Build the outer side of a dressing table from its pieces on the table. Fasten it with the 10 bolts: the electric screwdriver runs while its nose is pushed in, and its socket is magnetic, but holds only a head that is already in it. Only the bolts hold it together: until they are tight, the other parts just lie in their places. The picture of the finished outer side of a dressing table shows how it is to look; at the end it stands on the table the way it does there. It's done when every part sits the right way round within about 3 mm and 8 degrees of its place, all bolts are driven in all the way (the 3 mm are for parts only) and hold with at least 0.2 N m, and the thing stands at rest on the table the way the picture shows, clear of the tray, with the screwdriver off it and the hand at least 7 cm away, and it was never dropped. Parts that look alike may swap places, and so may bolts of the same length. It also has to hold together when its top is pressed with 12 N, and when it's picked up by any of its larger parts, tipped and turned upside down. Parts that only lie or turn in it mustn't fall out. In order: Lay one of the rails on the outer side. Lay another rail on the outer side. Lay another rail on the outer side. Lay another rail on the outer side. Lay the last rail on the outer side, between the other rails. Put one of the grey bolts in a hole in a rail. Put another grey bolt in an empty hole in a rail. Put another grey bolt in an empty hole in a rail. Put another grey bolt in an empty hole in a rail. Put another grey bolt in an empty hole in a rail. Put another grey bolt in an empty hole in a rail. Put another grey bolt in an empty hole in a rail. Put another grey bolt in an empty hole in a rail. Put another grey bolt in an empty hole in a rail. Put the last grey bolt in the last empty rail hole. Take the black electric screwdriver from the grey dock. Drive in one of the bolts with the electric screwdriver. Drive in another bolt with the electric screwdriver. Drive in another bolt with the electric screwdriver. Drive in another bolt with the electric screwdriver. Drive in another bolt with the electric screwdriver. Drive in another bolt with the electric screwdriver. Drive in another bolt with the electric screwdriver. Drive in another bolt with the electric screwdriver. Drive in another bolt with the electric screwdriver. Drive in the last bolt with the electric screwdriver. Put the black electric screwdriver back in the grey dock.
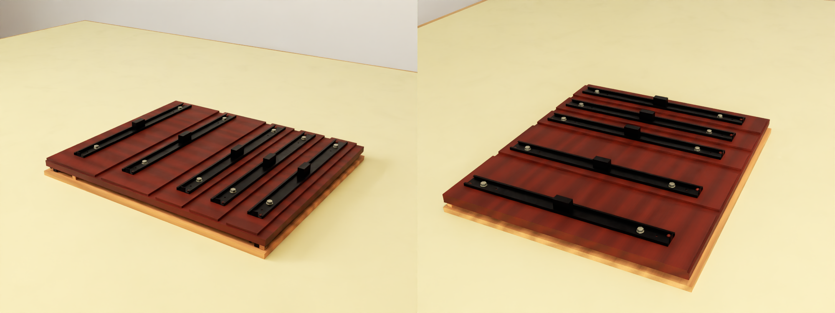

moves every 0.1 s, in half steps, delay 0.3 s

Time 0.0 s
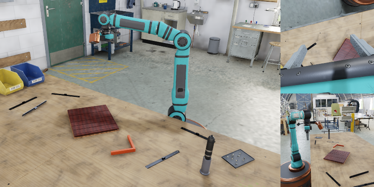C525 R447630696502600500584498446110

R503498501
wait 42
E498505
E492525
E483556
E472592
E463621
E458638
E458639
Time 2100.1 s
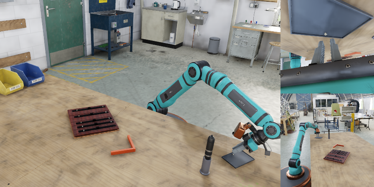C525 R637708523439575525461500408016

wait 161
R498498501500498500503
R498500501501494502500
R498502501502490504497
R501502502502488506500
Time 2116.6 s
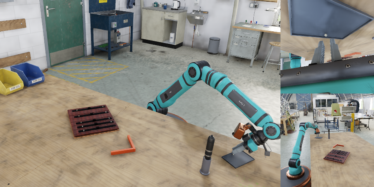C525 R637708523439575525461500408016

R499502503500488506497
R499504503500488506500
R497504503500488506497
R499506503500488506500
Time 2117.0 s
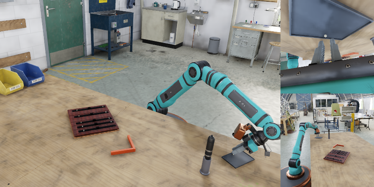C525 R636709523437574523465500406016

R499510503501490504500
R499514502
R497514503501496502500
hold
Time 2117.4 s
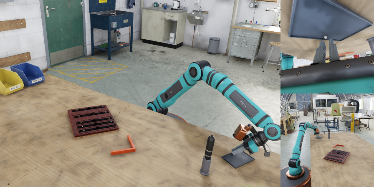C525 R636710523432571519472499404011

hold
hold
R499498502500502500497
hold
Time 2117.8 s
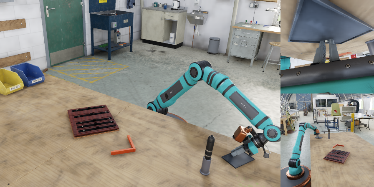C525 R636713523431570517475499403011

hold
hold
hold
hold
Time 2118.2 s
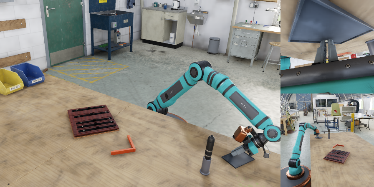C525 R636713523431570518475499403007

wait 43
R501496502498498499500
R502488501497494497500
R507480502498486492500
R516478506496474484500
R525484509496464476500
R533490512496456470500
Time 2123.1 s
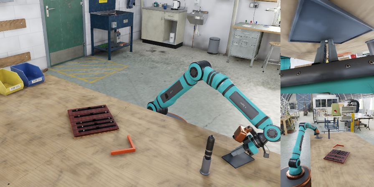C525 R636713523431571517475499403007

R536494513498454468500
R539496515500452468500
R540494516502452468500
R539496515504452470500
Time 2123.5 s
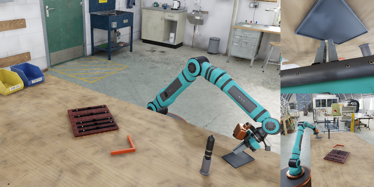C525 R639710524436577506490499401007

R538494513504452470500
R534494513506456473500
R530492513507460475500
R523492513507470481500
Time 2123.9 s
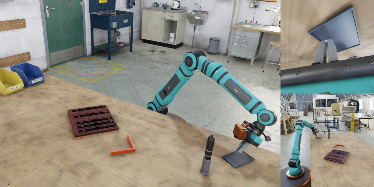C525 R646711526454588490521500402007

R517494512506478485500
R509498509504486491500
R505498507503492495500
R502500505502496496500
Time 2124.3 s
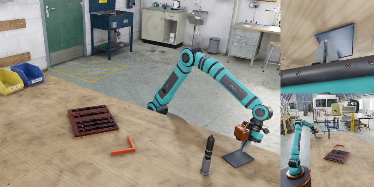C525 R651710528471594485544499410007

hold
hold
hold
hold
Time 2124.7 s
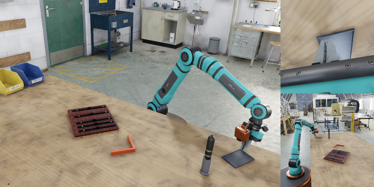C525 R653710529476596486549500413007

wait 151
R499498502
R500500500
R500504500
R500506500
R499506502
R499504502
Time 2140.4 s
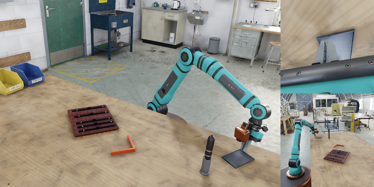C525 R653711529476596486550500413007

R501504503
hold
R501502503
hold
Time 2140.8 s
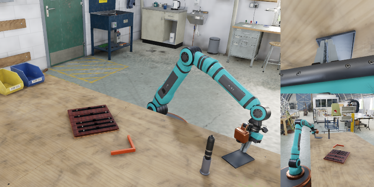C525 R653712528476596486549500413007

R500498504501500498504
hold
hold
R499498502
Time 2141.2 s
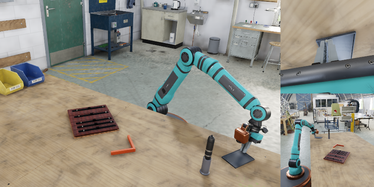C525 R653713529476596486550499413007

R499498502499500502500
R499498502493500508500
R501496503489500515500
R502496504485500526504
R503494502481502533500
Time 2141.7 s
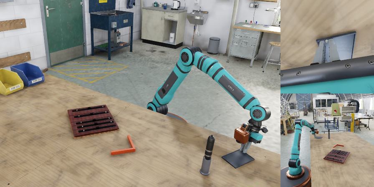C525 R653713529477596486550500413011

R502494504478502538500
R502492504476502539500
R503490504479500537500
R503490504482500531500
